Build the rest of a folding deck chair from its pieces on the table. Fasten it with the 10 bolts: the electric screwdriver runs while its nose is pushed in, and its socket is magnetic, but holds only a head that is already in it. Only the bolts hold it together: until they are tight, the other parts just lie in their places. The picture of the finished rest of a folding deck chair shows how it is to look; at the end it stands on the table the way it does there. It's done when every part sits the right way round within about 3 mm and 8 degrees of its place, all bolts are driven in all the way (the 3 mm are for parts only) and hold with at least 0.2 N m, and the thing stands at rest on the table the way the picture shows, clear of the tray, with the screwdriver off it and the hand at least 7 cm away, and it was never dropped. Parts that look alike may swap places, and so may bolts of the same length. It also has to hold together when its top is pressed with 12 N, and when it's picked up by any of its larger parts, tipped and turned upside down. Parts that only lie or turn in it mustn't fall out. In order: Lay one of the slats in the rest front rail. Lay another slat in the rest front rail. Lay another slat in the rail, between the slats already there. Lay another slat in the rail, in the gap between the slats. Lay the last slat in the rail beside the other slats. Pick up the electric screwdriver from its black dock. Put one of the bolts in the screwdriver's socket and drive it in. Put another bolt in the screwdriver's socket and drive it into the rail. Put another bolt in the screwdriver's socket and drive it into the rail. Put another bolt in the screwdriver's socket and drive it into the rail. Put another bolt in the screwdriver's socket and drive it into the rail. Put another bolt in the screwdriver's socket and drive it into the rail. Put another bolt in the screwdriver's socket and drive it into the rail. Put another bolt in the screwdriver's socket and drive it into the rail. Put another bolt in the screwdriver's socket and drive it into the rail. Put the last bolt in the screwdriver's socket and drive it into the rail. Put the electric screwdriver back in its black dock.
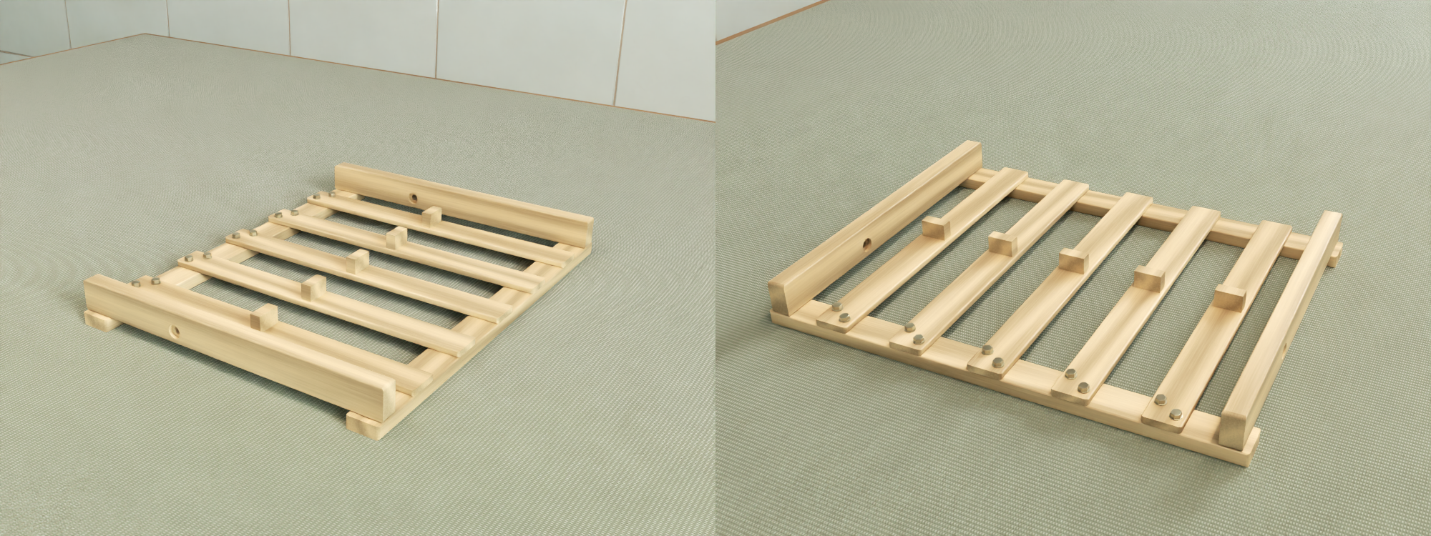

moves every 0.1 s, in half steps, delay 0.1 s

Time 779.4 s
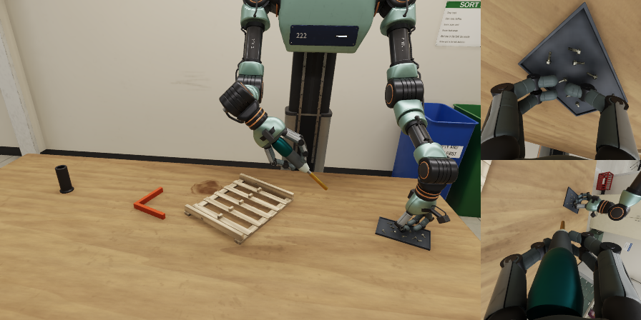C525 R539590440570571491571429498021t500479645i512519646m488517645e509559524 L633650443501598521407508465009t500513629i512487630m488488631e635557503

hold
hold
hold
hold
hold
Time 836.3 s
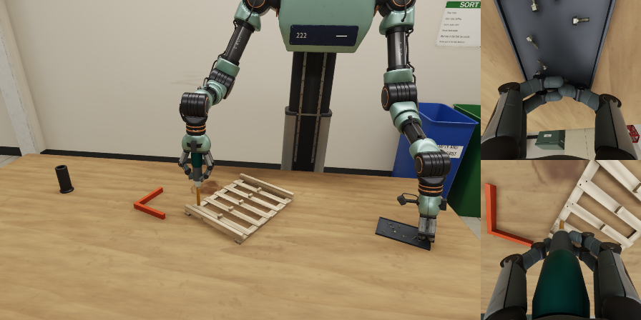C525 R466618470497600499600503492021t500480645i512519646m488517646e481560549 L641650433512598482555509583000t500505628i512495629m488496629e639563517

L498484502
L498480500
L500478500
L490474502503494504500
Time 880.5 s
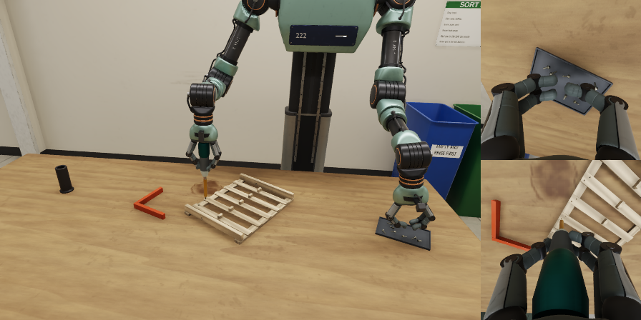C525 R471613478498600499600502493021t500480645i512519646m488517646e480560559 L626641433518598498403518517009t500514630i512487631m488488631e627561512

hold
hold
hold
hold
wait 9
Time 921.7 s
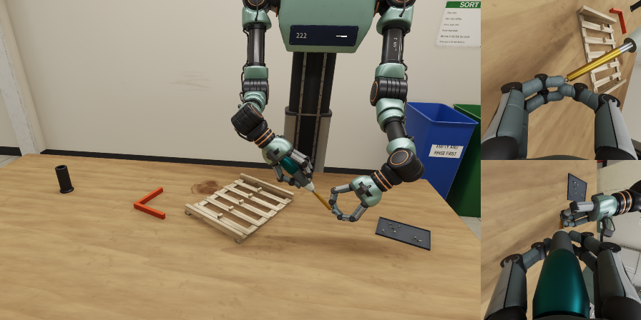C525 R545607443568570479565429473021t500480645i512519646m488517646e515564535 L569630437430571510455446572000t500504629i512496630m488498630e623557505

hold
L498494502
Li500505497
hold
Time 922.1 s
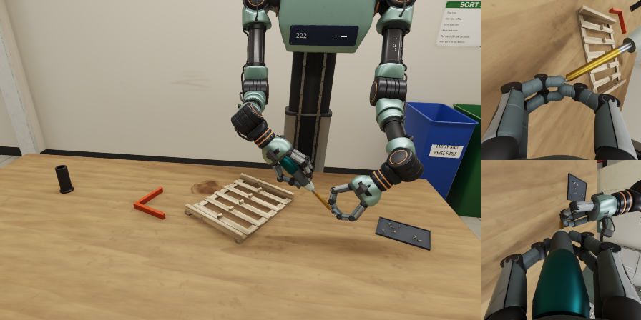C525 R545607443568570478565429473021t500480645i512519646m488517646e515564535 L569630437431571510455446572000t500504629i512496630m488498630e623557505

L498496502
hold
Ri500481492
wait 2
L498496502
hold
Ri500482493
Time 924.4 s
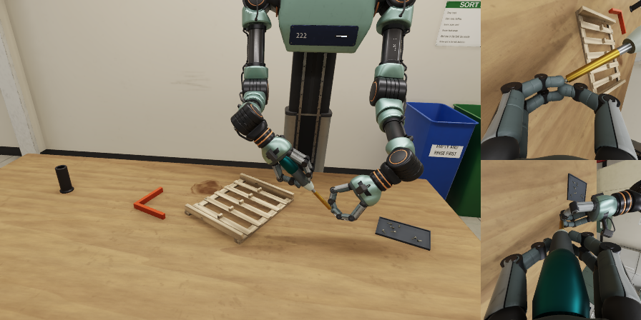C525 R545606443568570479565428473021t500480645i512519646m488517646e515564535 L569630437430571510455446572000t500504629i512496630m488498630e623557505

L498498500
L498498502
L499498504
L501498506
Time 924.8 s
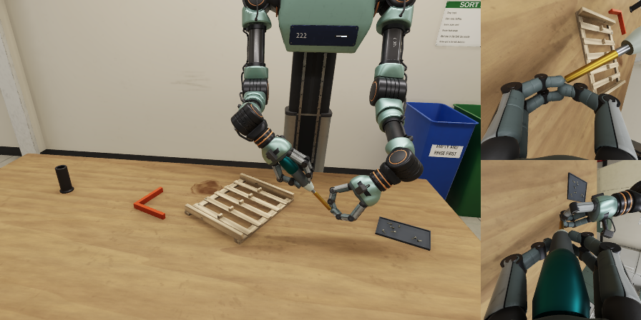C525 R545607443568570478565429473021t500480645i512519646m488517646e515564535 L568630437430571510455446572000t500504629i512496630m488498630e623557505

L501496506
L501496504
L498496502
L498496500
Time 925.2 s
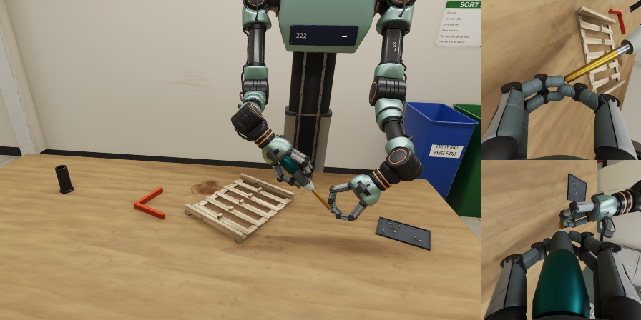C525 R545607443568570479565429473021t500480645i512519646m488517646e515564535 L569630437430571510455446572000t500504629i512496630m488498630e623557506

hold
hold
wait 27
Lt500498498i500502498m500500499
Lt500504500i500496500m500494500
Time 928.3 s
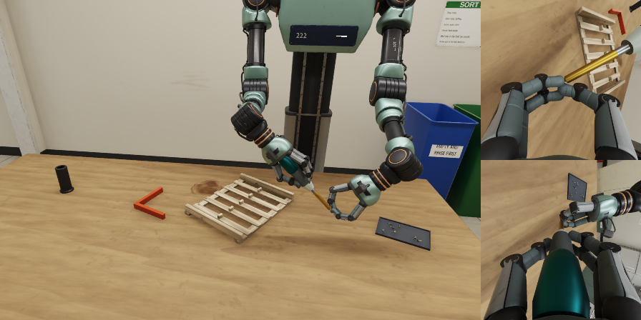C525 R545606443568570478565429473021t500480645i512519646m488517646e515564535 L568630437430571510455446572000t500504629i512496630m488498630e623557505

Ri500481492 Lt500509501i500492500m500491500
Lt500510502i500491501m500492501
Lt500509501i500493500
Lt500506501i500497500
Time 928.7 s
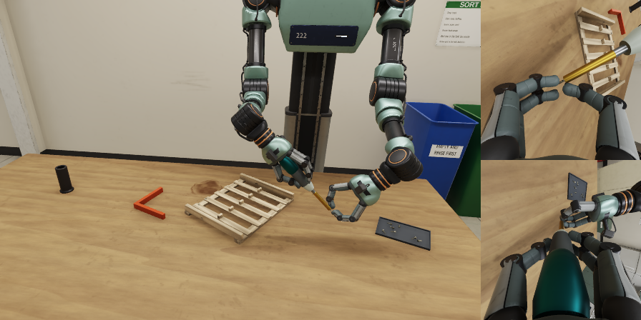C525 R545607443568570478565429473021t500480645i512519646m488517646e515564535 L568630437430571510456446572007t500513629i512489630m488489630e623557505

hold
Lt500499500m500499500
Li500501500
L505496503t500497500
R498494502 L511490502498502498500
R495490505 L518484501496504499500
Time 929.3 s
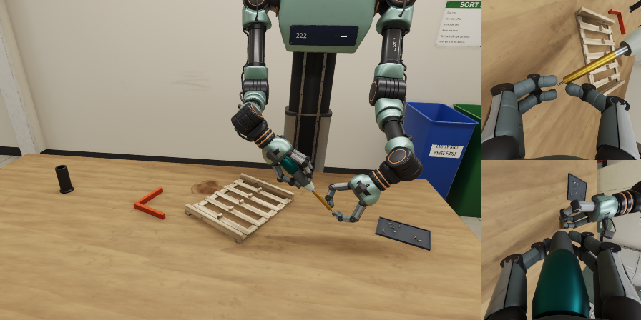C525 R545607443568570478565429473021t500480645i512519646m488517646e515564535 L568630437430571510455446572011t500515630i512487630m488488630e623557505

R487486508500500502500 L529484501486514498500
R476484516501500504500 L535488502475526496500
R459482525502498510500 L539496502463540494500
R443482538501496516500 L541502501452550494500
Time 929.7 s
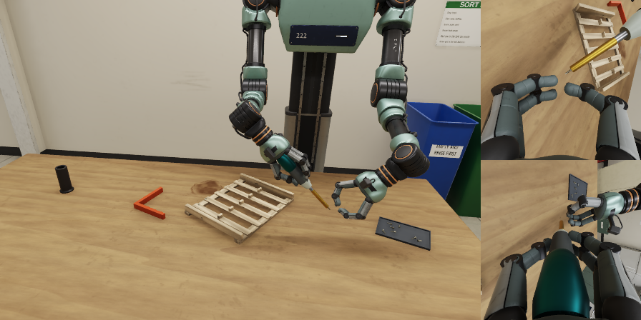C525 R543605444567571479566429473021t500480645i512519646m488517646e514565536 L573627437433573510462454580009t500514630i512488630m488488630e625559508

R431484548502494524500 L541510503446560493500
R422490557503492528500 L543514505442564491500
R417494560503490530500 L543514505442568489500
R417498562503490532500 L543514505445570489500
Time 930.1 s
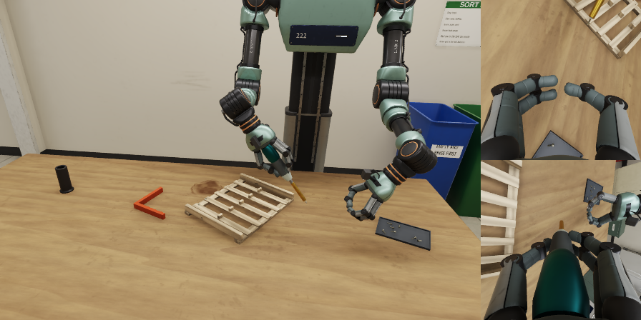C525 R529603453557580482576441475021t500480645i512519646m488517646e507566543 L582629437440580507497490599009t500513630i512488630m488488630e628560510

R417498562503490532500 L543514503447572488500
R415500562505490534500 L543516503447574486500
R417502562505490532500 L541516503451574486500
R417504562507490533500 L543516505453576485500
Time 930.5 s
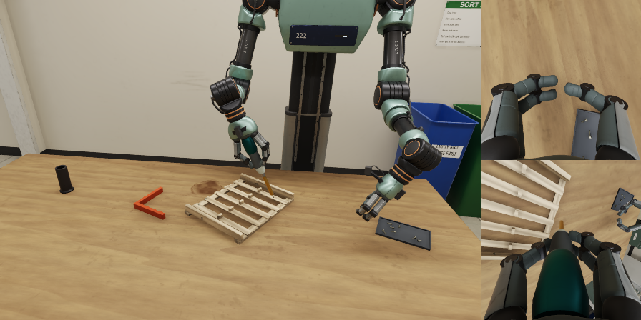C525 R513603464541590486588457479021t500480645i512519646m488517646e497566551 L589632438449586503540521589009t500513630i512488630m488488630e630562513

R419506564507488531500 L543514503455578487500
R423508561507488531500 L543514505457578485500
R423512561507488531500 L543514503459580484500
R426514559507490529500 L543514505463582484500
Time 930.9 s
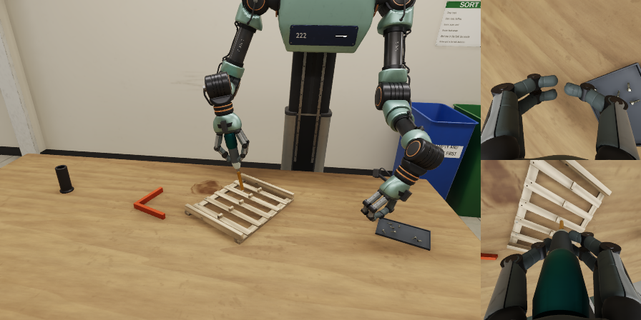C525 R496604477521598493596478485021t500480645i512519646m488517646e487563560 L598635438458591499581538545009t500513630i512488630m488488630e633563515

R439518548506492525500 L543514503465582483500
R457520535505494517500 L543514503467582481500
R477522520504496512500 L541514503470582480500
R490520512 L541514503473578482500
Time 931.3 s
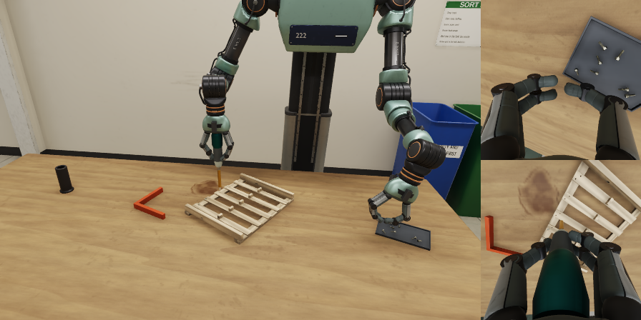C525 R481609488501600498600499491021t500480645i512519646m488517646e480560568 L608640439470595496593529476009t500513630i512488630m488488630e635563517

R501514504 L535516504479568485500
R500504502 L529516503484554486500
R502498502 L519510503489536492500
L511508502493522495500
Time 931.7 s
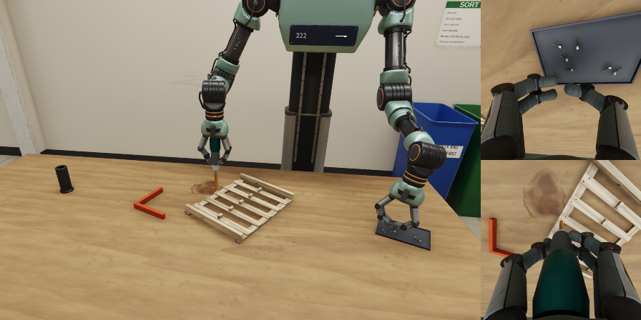C525 R479613489499600500600501492021t500480645i512519646m488517646e482560569 L616643440478597493572512432009t500513630i512488630m488488630e636564518

hold
L502500502
hold
hold
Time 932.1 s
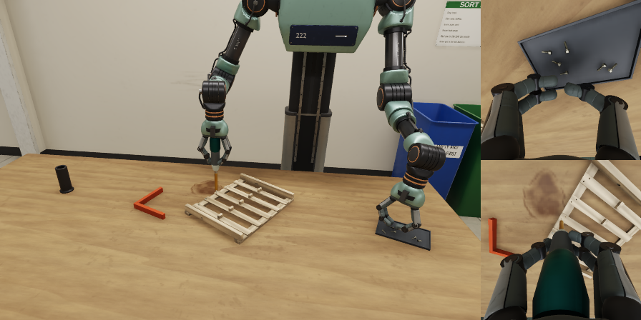C525 R479613489499600499600501492021t500480645i512519646m488517646e482560569 L617644440479598493565508425009t500513630i512488630m488488630e636564518

L500498502
hold
hold
hold
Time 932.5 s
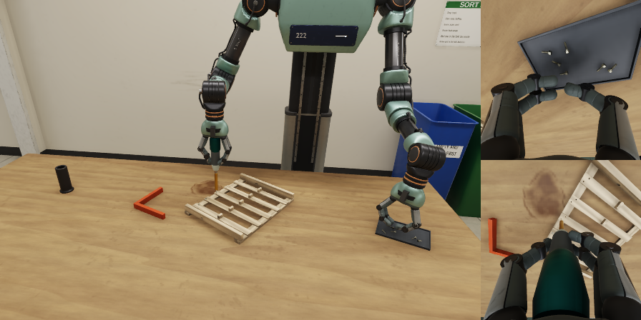C525 R479613489499600499600501492021t500480645i512519646m488517646e482560569 L617644440479598493566508425009t500513630i512488630m488488630e636564519

hold
hold
hold
hold
hold
Rm500484494
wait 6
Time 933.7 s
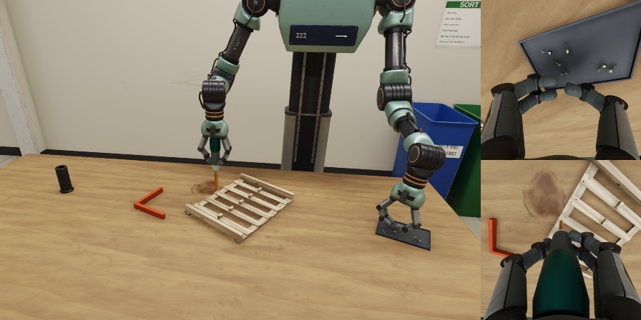C525 R479613489499600499600501492021t500480645i512519646m488517646e482560569 L617644440479598493566508425009t500513630i512488630m488488630e636564519

hold
hold
hold
hold
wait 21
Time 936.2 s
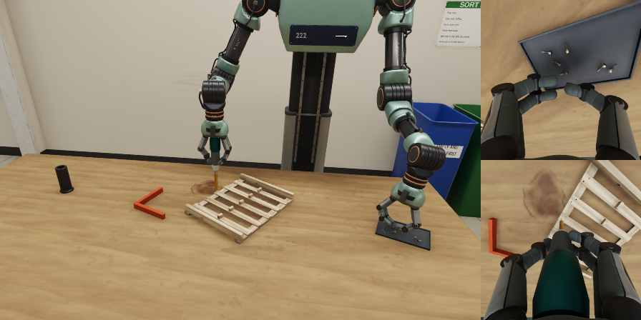C525 R479613489499600499600501492021t500480645i512519646m488517646e482560569 L617644440479598493566508425009t500513630i512488630m488488630e636564519

hold
hold
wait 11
R501498504 L500502502
R501500506 L500508502500496500500
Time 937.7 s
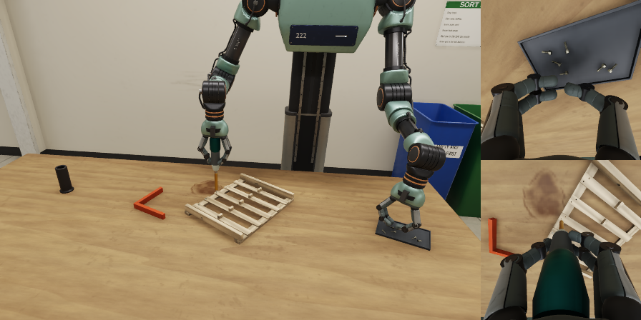C525 R479613489499600499600501492021t500480645i512519646m488517646e482560569 L617644440479598493566508425009t500513630i512488630m488488630e636564519

R499502508 L500516502500494500500
R499502508 L500520502500492500500
R501500506 L500518502
R503500504 L500510502498496500500
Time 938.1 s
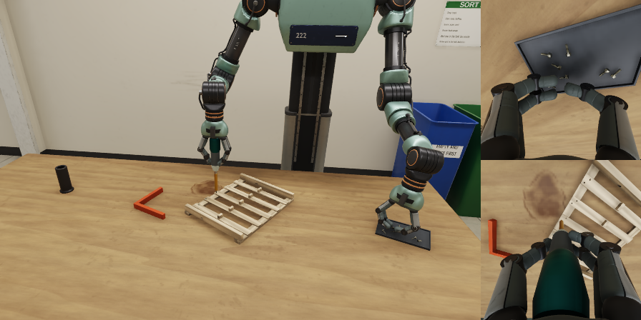C525 R479614490499600499600501492021t500480645i512519646m488517646e481560570 L617647440480598492568509427009t500513630i512488630m488488630e635564518

L500504502
R501498504
hold
R500496500
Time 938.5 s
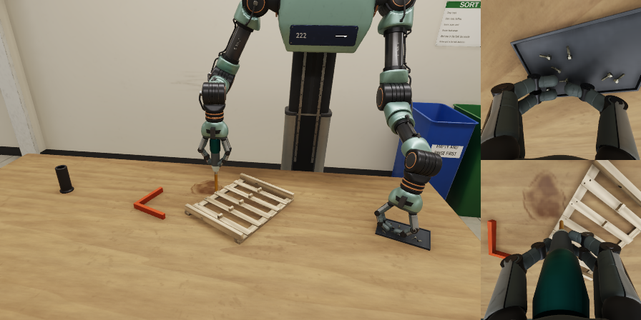C525 R479614491499600499600501492021t500480645i512519646m488517646e482560571 L617649440480598491570508429009t500513630i512488630m488488630e635564518

hold
R502496500
hold
R504496501
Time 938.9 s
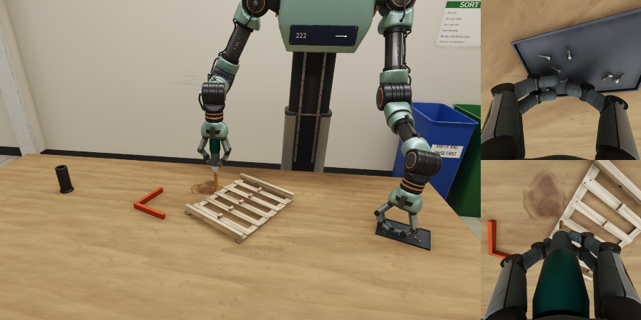C525 R479614490499600500600501492021t500480645i512519646m488517646e482560570 L617649440480598491570508429009t500513630i512488630m488488630e635564518

R505496503
R503496504
hold
R498498502
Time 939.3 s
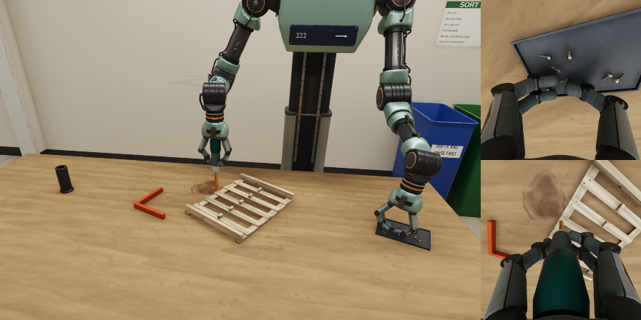C525 R479614490499600500600501492021t500480645i512519646m488517646e482560571 L617649440480598491570508429009t500513630i512488630m488488630e635564518

hold
R500500500
hold
R502498502
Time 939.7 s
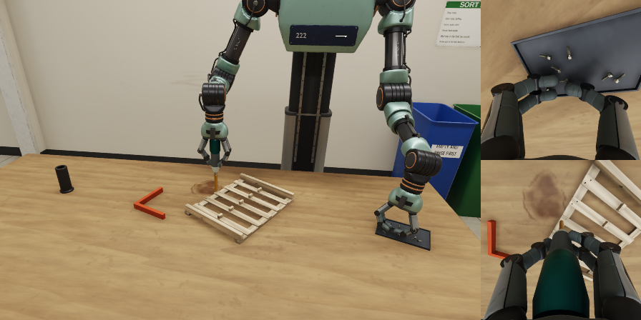C525 R479615490499600500600501492021t500480645i512519646m488517646e482560571 L617649440480598491570508429009t500513630i512488630m488488630e635564518

R502496502
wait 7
Rt500522491
R502504502t500516494i500486494m500489496
R502512502t500512496i500489496m500492497
R500518502t500510497i500491497m500494498
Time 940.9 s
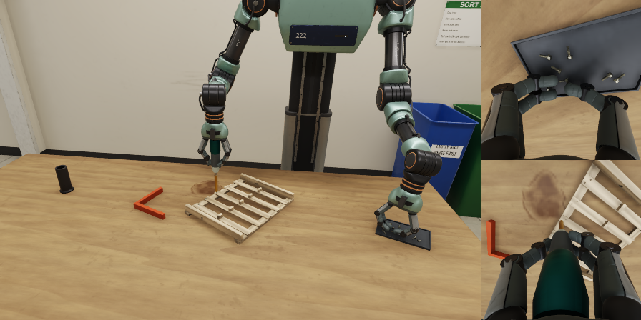C525 R479616490499600500600501492021t500480645i512519646m488517646e482561570 L617649440480598491570508429009t500513630i512488630m488488630e635564518

R500520502t500508498i500492498m500496499
R500516502t500506498i500494498m500497499
Rm500498499
Ri500497499
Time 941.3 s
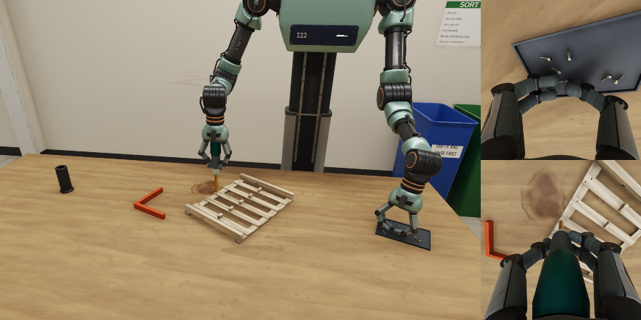C525 R479617490498600499600502492022t500479646i512519646m488517646e484561570 L617649440480597491570508429009t500513630i512488630m488488630e635563518

Rt500506499
R499514504t500505499i500497500
Rm500498500
R501512504t500511496i500492498m500493498
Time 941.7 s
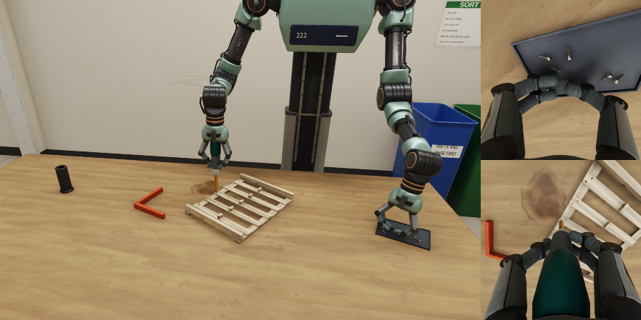C525 R479617490498600500600502492023t500479646i512520646m488518646e484561570 L617649440480597491570508429009t500513630i512488630m488488630e635563517

R501510504t500519493i500486496m500487496
Rt500524489i500482493m500483493
R499508504t500524489m500484494
Ri500482493
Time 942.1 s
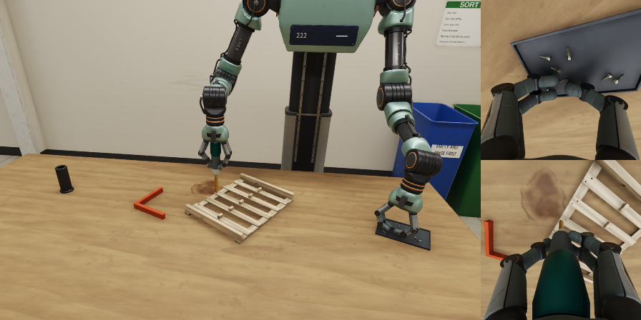C525 R479617490498600500600502492021t500480645i512519646m488517646e484561570 L617649440480598491570508429009t500513630i512488630m488488630e635563517

hold
R501508504
hold
R501506504 L500500500
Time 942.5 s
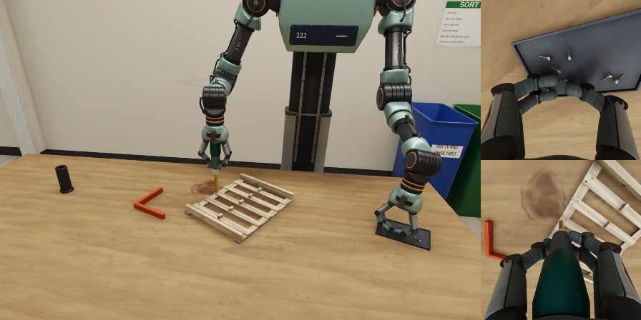C525 R479617490498600500600502492021t500480645i512519646m488516646e484561570 L617649440480598491570508429009t500513630i512488630m488488630e635564518

L500502500
R501508504 L500502500
L500504502
L500504502
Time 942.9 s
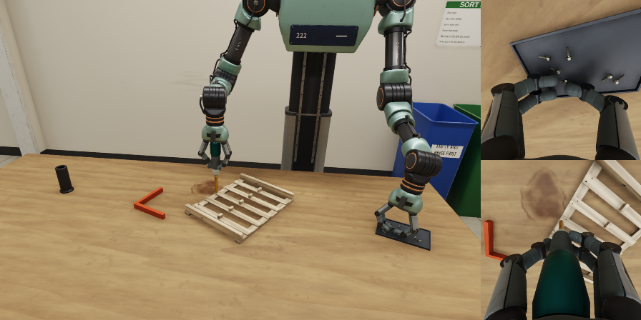C525 R479617490498600500600502492021t500480645i512519646m488516646e484561570 L617650440480598491570508429009t500513630i512488630m488488630e635563517

L500504502
Lt500496500i500504501m500505500
R501508504
Lt500496500i500504501m500505500
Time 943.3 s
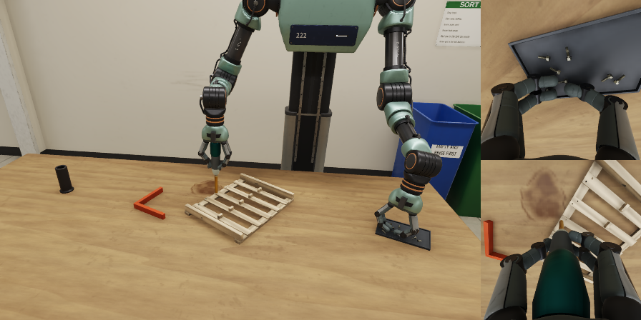C525 R479618490498600499600502492021t500480645i512519646m488516646e484561570 L617650440480598491570508429008t500513629i512488630m488488630e635563517

Lt500496500i500504501m500505500
Lt500496500i500504501
R500508502 Lt500501500i500499501m500501500
Lt500499499i500501500m500502499
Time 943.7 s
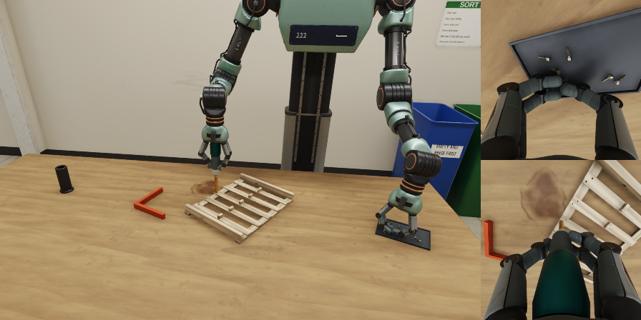C525 R479618490498600499600502492021t500480645i512519646m488516646e484561570 L617650440480598491570508429000t500507629i512494629m488494631e635563517

Lt500497498i500502500m500503498
Lt500495498i500503500m500504498
hold
Rt500523490 Lt500499500i500501501m500501500
